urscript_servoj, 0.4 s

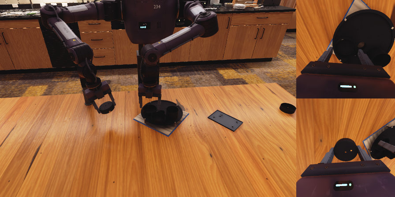R joints 94 61 -115 101 -58 10 111, 460 -255 859, 0 28 -96, -34 91 26, 72. L joints 87 4 -110 84 -69 -1 157, 435 -36 830, 0 -1 -100, 23 97 -1, 82. Torso joints 741. Base. Camera 1248 -107 1420, -83 6 -55, 8 100 -1
servoj([1.6359, 1.0625, -2.0110, 1.7687, -1.0044, 0.1669, 1.9288]) # right
rq_move(88) # right
servoj([1.5161, 0.0717, -1.9263, 1.4714, -1.2044, -0.0229, 2.7438]) # left
rq_move(64) # left
set_torso([0.741])
set_base([0.000, 0.000, 0.0000])

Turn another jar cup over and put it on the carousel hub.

servoj([1.5864, 1.1360, -1.9716, 1.8229, -0.8295, 0.3531, 1.6080]) # right
rq_move(111) # right
servoj([1.5645, 0.3267, -1.8291, 1.7172, -1.0987, -0.0035, 2.7095]) # left
rq_move(50) # left
